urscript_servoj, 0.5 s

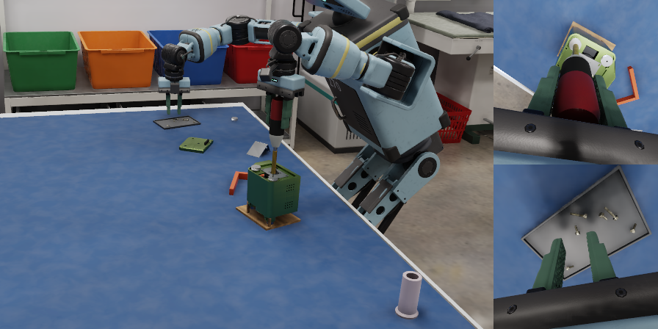R joints 120 45 -100 75 -88 79 -51, 605 -342 46, 0 -1 -100, -99 15 0, 26. L joints 141 61 -90 68 -87 109 -143, 541 521 286, 1 0 -100, 50 -87 1, 37. Torso joints 353. Base. Camera 1136 2005 807, -31 -88 -37, -95 31 5
servoj([2.0876, 0.7815, -1.7535, 1.3080, -1.5353, 1.3792, -0.8963]) # right
rq_move(194) # right
servoj([2.4632, 1.0680, -1.5774, 1.1919, -1.5243, 1.9059, -2.4897]) # left
rq_move(169) # left
set_torso([0.353])
set_base([0.000, 0.000, 0.0000])

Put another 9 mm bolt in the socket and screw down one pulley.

servoj([2.0878, 0.7796, -1.7534, 1.3064, -1.5353, 1.3799, -0.8957]) # right
servoj([2.4519, 1.0664, -1.5814, 1.1872, -1.5244, 1.9014, -2.4930]) # left
rq_move(255) # left
